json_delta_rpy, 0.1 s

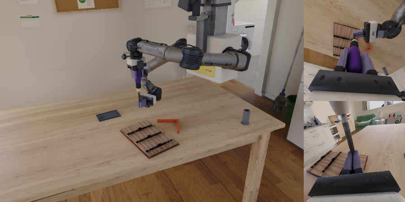R 516 -91 134, 94 33 0, 33 -94 0, 2. L 522 -90 318, 0 -1 -100, -100 -2 0, 34. Base. Camera 1193 999 763, -52 -74 -43, -81 59 -4

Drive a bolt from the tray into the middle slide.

{"right": {"grip": 0.00}, "left": {"position": {"x": -0.6, "y": 0.1, "z": 2.8}, "grip": 0.02}}
